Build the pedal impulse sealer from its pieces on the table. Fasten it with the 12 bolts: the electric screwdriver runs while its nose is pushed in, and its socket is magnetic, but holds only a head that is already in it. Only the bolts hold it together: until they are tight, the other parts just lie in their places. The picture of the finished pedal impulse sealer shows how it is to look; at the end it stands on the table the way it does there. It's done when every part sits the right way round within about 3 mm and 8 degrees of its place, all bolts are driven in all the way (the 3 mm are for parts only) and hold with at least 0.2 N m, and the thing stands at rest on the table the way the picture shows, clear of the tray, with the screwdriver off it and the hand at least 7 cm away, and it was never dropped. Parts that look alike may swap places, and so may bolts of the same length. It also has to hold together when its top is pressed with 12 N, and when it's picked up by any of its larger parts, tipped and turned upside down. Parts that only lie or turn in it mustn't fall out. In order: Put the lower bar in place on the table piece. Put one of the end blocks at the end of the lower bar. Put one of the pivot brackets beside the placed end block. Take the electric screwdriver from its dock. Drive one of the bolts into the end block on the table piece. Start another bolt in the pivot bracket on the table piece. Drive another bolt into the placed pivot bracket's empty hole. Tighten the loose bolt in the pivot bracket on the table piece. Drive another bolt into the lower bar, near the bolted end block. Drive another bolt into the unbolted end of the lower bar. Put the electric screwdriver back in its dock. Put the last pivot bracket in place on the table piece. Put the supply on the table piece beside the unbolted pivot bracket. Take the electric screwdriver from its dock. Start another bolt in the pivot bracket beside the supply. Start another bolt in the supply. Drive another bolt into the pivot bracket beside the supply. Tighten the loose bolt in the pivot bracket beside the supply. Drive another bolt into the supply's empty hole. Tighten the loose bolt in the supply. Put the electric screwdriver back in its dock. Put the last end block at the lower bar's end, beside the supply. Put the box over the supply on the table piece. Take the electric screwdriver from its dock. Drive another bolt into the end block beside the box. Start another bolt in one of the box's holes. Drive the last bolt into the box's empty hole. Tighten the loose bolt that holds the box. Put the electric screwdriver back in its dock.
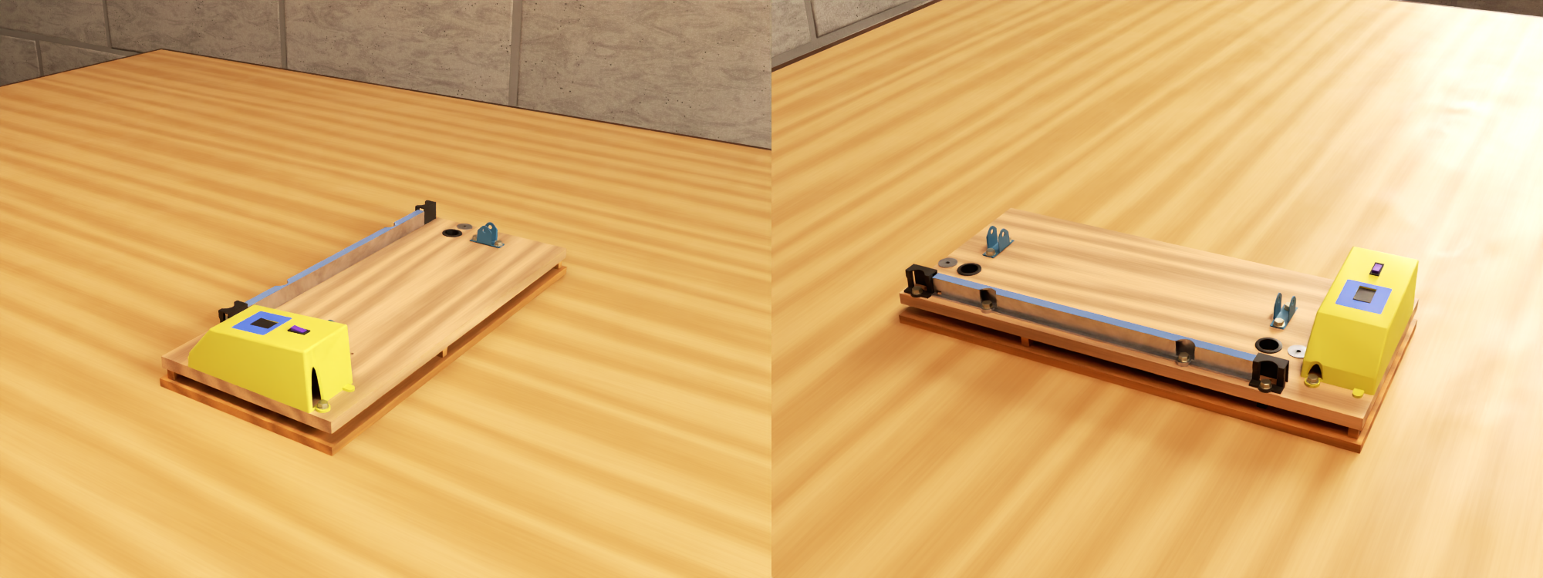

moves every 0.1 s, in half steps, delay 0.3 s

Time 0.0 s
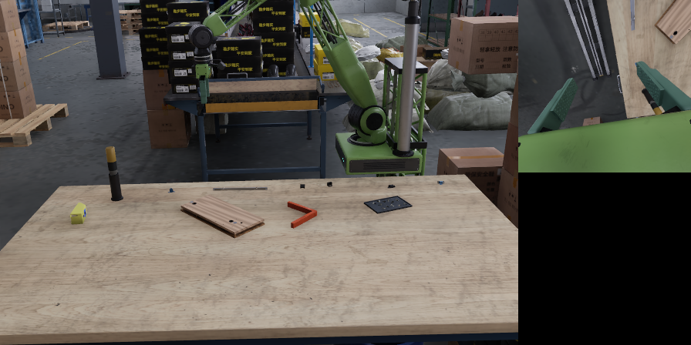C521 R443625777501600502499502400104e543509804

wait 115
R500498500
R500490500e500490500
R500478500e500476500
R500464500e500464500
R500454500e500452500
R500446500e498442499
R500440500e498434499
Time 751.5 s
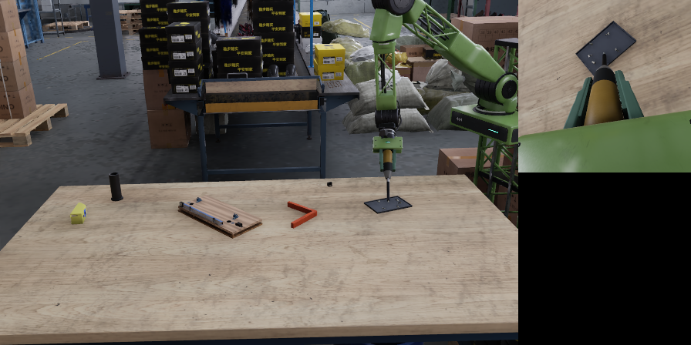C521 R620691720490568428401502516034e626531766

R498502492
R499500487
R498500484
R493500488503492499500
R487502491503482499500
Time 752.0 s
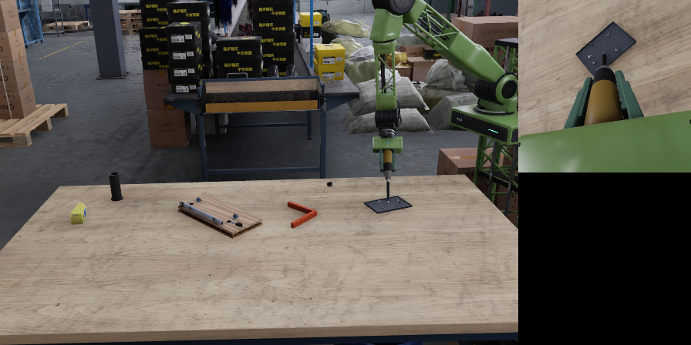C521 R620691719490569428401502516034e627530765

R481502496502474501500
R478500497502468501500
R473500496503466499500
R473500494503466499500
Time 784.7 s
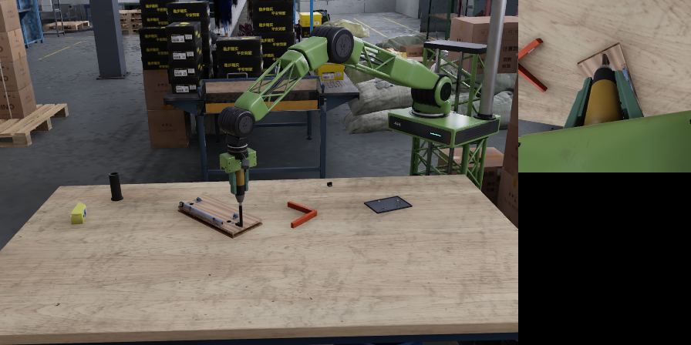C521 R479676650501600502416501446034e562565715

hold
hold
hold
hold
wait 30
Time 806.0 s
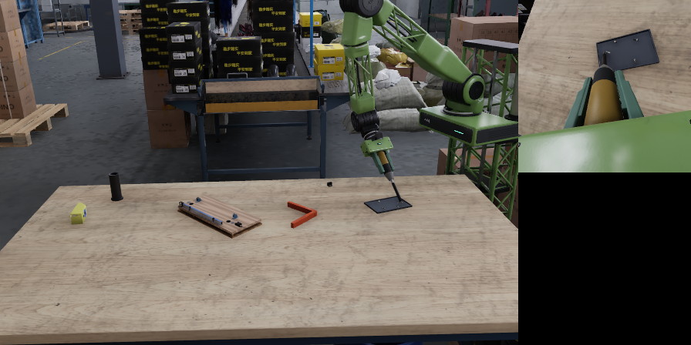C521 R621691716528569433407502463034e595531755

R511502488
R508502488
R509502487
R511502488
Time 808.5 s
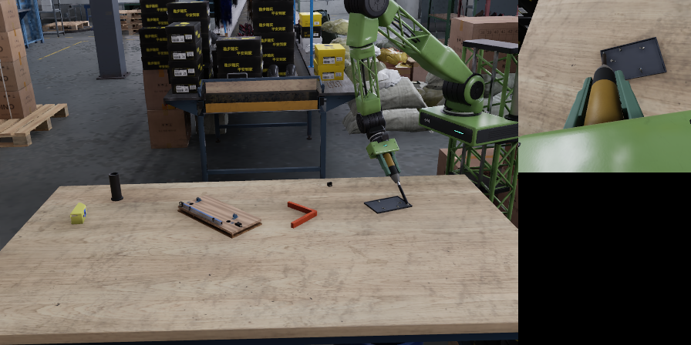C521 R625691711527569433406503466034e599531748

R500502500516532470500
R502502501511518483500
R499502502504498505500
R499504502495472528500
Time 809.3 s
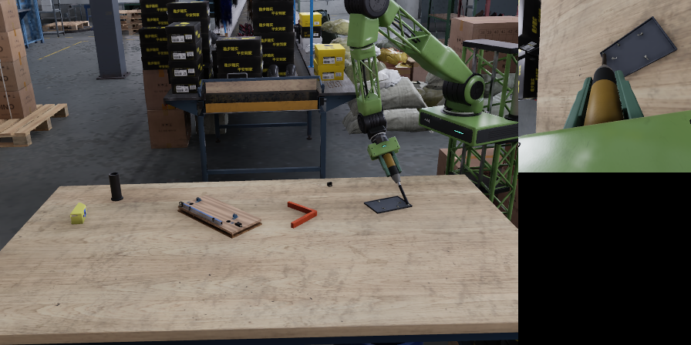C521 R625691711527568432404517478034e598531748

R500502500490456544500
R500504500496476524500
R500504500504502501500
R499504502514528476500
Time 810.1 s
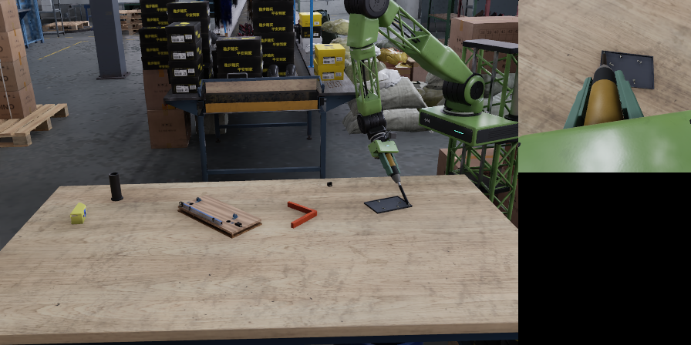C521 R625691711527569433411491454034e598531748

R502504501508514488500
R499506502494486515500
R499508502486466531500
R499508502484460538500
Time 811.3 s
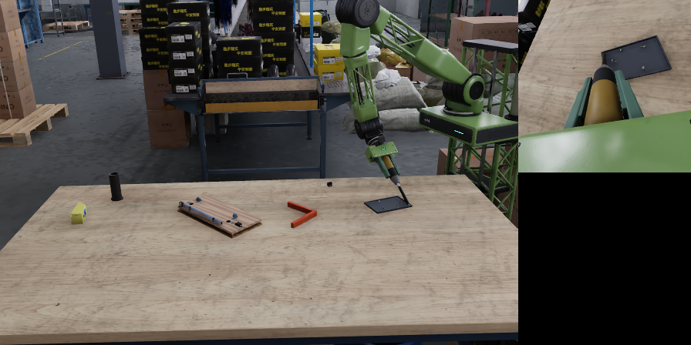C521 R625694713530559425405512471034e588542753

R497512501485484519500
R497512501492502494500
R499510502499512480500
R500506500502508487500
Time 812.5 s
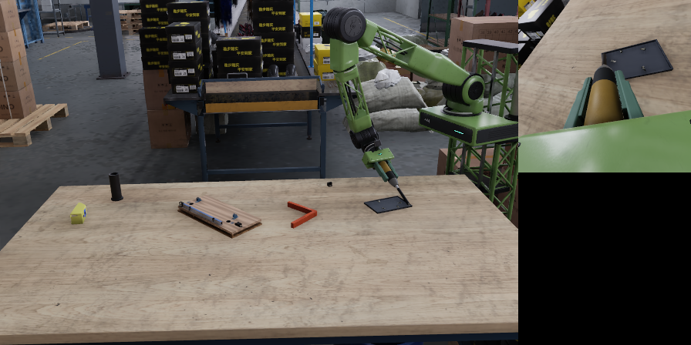C521 R624697714533547418407501464034e580553756

R500476500514500505500
R501464496520500506500
R498456489525500510500
R492454483531500511500
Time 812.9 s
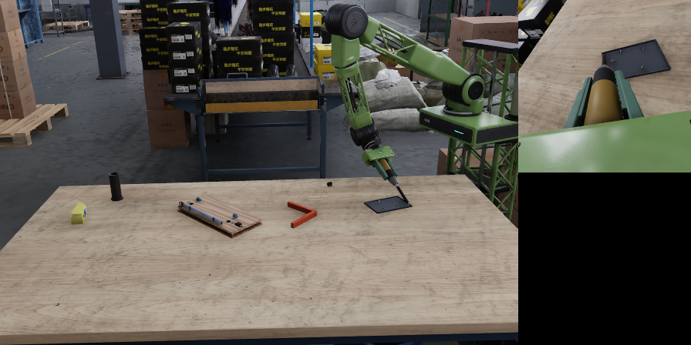C521 R624694715532553421407502464034e584546756

R486458481533500513500
R485464480528500512500
R486472481525500510500
R492482487519500508500
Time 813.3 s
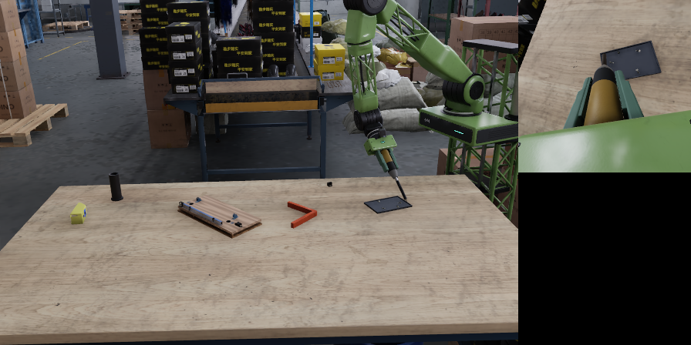C521 R622685712527571435407502464034e603523752

R493488493511500505500
hold
R498496499
hold
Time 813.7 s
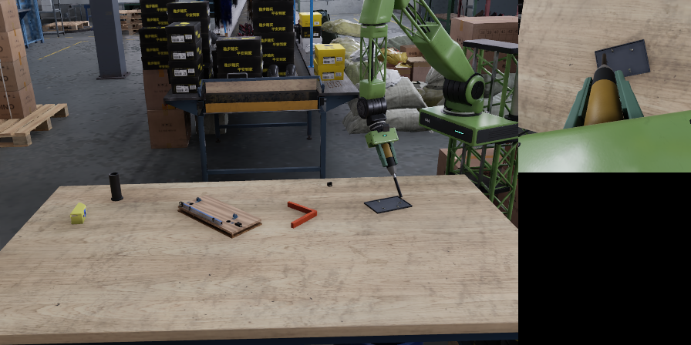C521 R620681709522581446407501464034e615513749

hold
hold
hold
hold
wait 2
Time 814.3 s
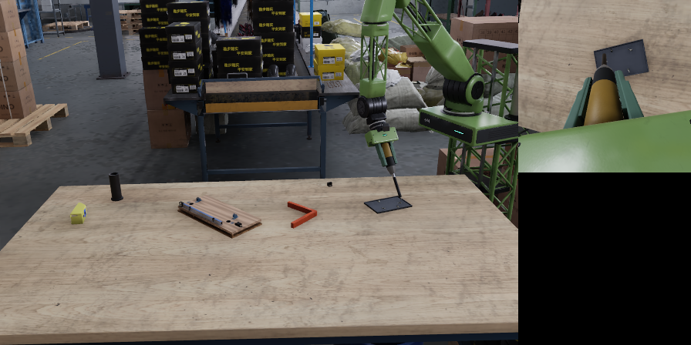C521 R619681709522581446407501464034e615513749

hold
hold
hold
hold
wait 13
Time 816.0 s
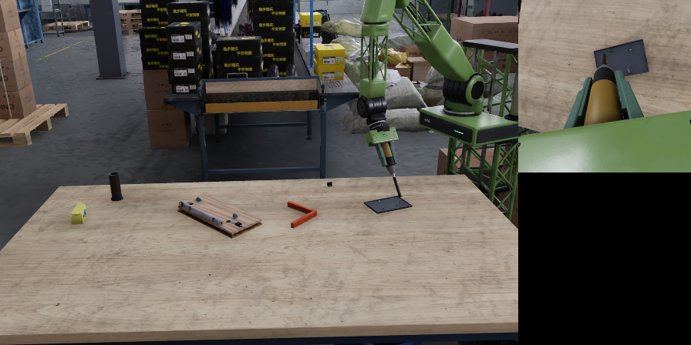C521 R619681709522581446407501464034e615513749

hold
hold
hold
hold
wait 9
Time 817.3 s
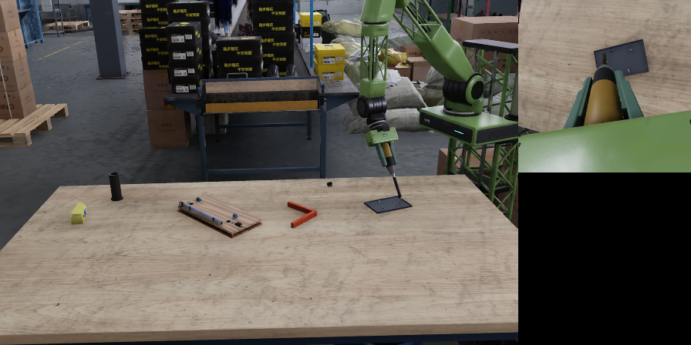C521 R619681709522581446407501464034e615513749

hold
hold
hold
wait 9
R497494501
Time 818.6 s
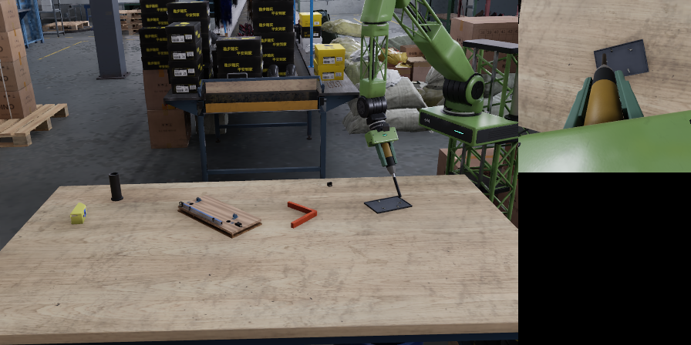C521 R619681709522581446407501464034e615513749

R487484501502500501500
R467476502504502501500
R441476501506502502500
R421480499509502504500
R408484500515504506500
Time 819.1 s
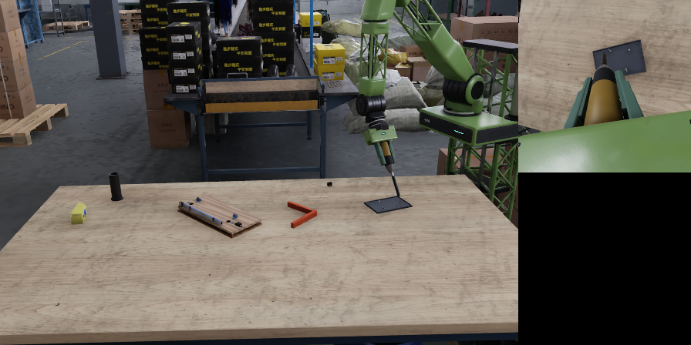C521 R614677709521583448407502464034e617510751

R401486503518506505500
R398486503520506506500
R400486505520506506500
R403486504519506508500
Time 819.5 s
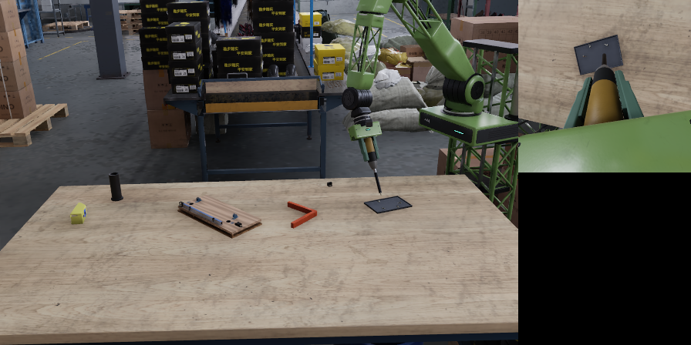C521 R597674710518588456406503467034e617508756

R401488503517506507500
R402488501518506505500
R402486501520506506500
R402484501520506506500
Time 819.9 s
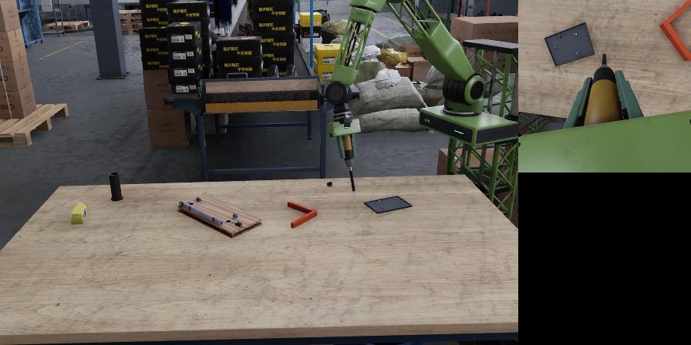C521 R575672711512594469404503471034e615509757

R401484500520504506500
R401484500520504506500
R401482500519506508500
R404484502517506507500
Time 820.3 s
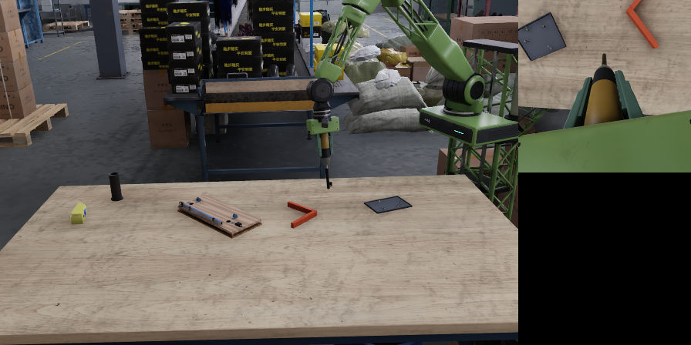C521 R553669711507598484403503475034e610514756

R411486502515504506500
R425488504514502505500
R440490503509502504500
R454492500
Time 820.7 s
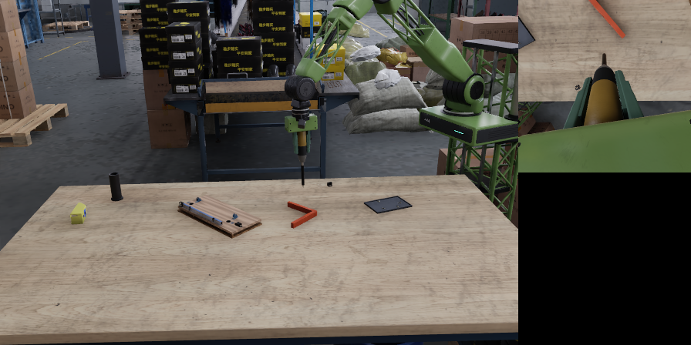C521 R531665712502600497402502480034e604521754

R468496500503502499500
R484496499
hold
R500498500
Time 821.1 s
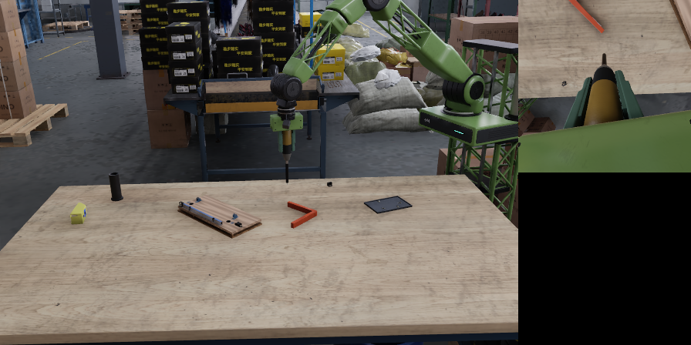C521 R520664713501600502402502481034e600526753

hold
hold
B502499501
B510496504
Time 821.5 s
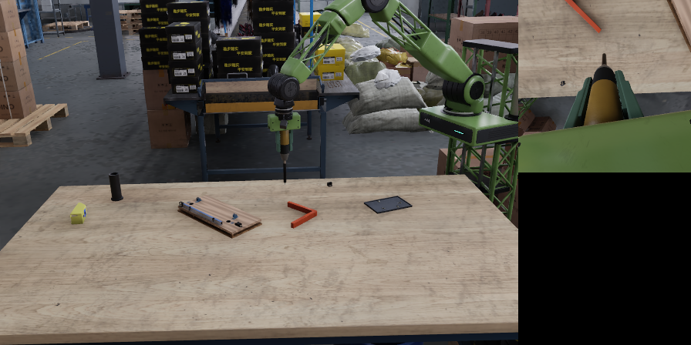C521 R520664713501600502402502481034e600527753

B521492510
B532487515
B541482519
B549478523
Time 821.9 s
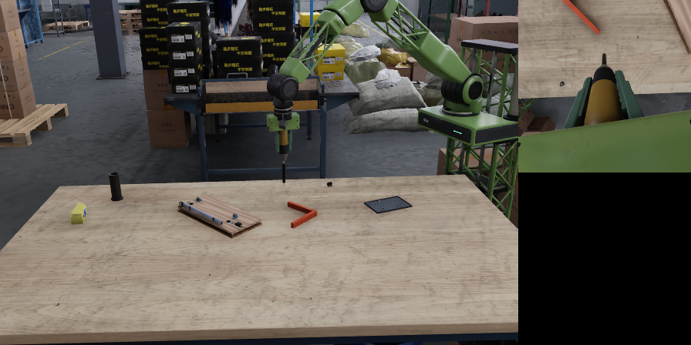C521 R516664708501600502402501479034e596527751

B554476525
B556473527
B556471527
B554472526
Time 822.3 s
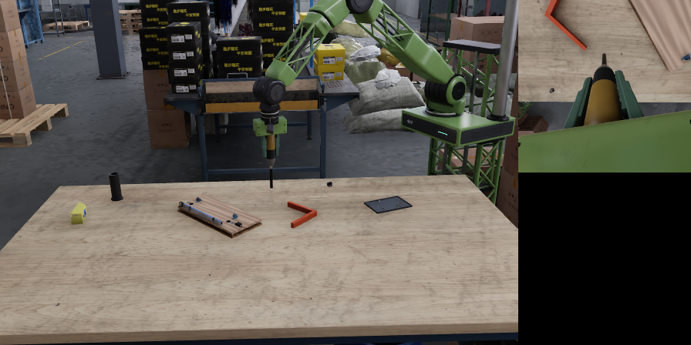C521 R502664695501600502404501473034e579527742

B549473524
B542475522
B535479518
B526484513
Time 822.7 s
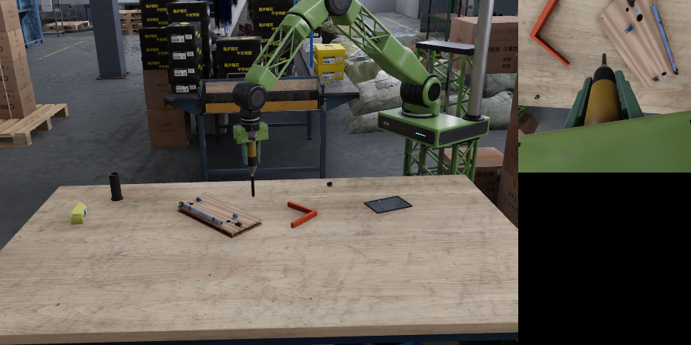C521 R486664680501600502406502466034e558527732

B515490508
B505496503
hold
hold
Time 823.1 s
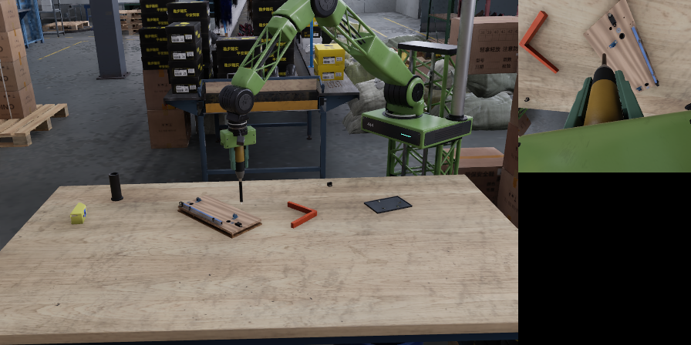C521 R478664672501600502408502462034e548527727

hold
hold
hold
hold
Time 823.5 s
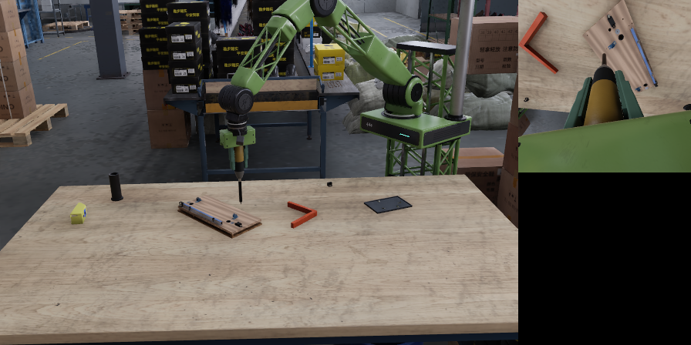C521 R479664672501600502408502462034e549527727

hold
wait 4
R503508499
R504520498
R504526498
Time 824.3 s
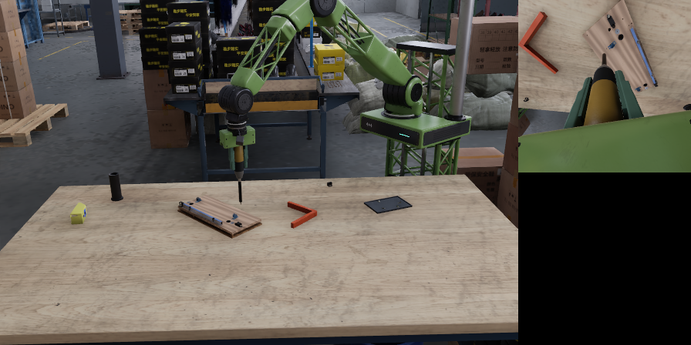C521 R479664672501600502408502462034e548527727

R504522498
R504512498
hold
hold
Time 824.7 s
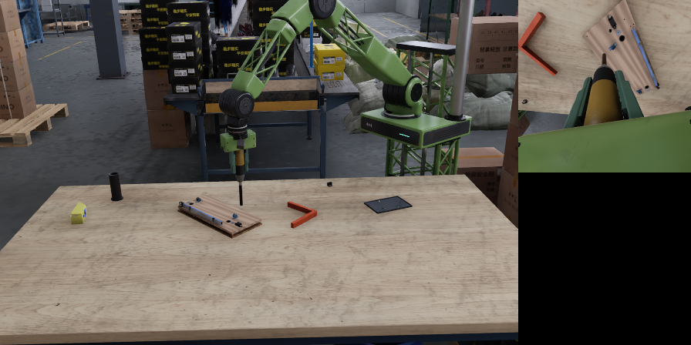C521 R479669671501600502408502462034e547529726

hold
hold
hold
hold
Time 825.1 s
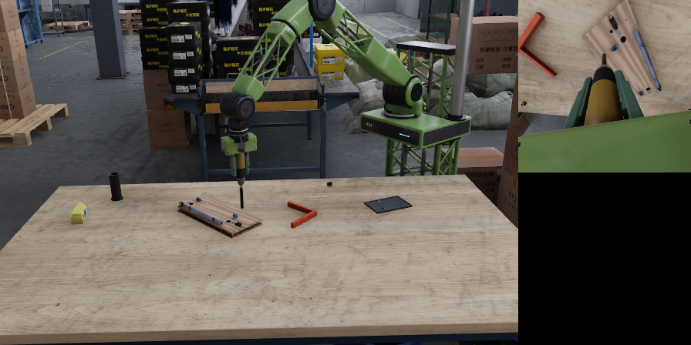C521 R480669671501600502408502462034e547530725

hold
hold
hold
hold
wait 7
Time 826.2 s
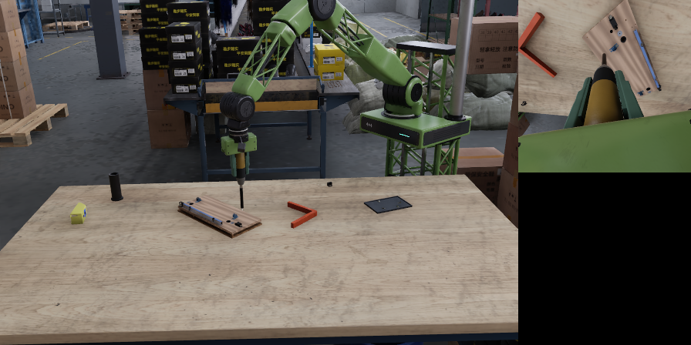C521 R480669671501600502408502462034e547530725

hold
hold
hold
hold
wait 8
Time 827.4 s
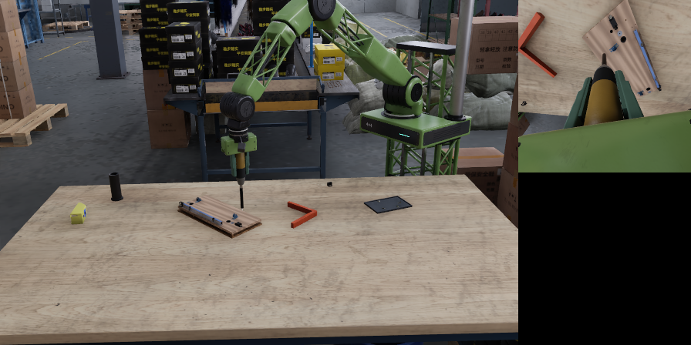C521 R480669671501600502408502462034e547530725

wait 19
R496502499
R492506497
R486512495
R485512494
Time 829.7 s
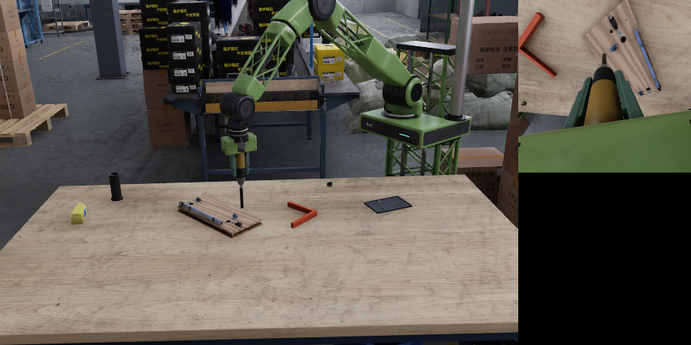C521 R479670671501600502408501462034e547530725

R486512493
R490512493
R492506494
R494502498
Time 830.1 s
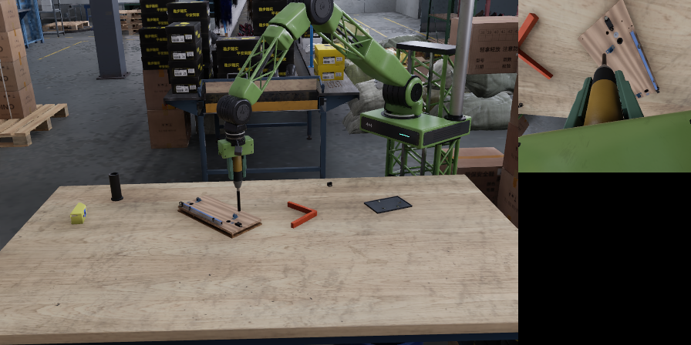C521 R476673670501600502408502462034e545534724

hold
hold
hold
R500498500
